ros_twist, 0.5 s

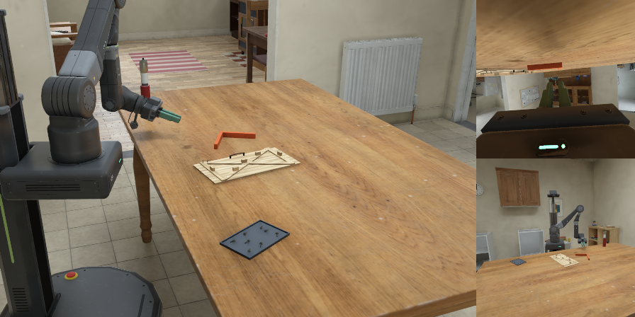R 331 336 831, 94 -12 -33, 13 99 0, 10. Base. Camera 490 -1420 1420, 3 92 -39, 100 -3 0

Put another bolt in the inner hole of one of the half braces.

twist: {linear: {x: 0.014, y: -0.041, z: 0.002}, angular: {x: 0.11, y: -0.03, z: -0.19}}
gripper: {position: 0.010}
cmd_vel: {linear: {x: 0.000, y: 0.000}, angular: {z: 0.000}}
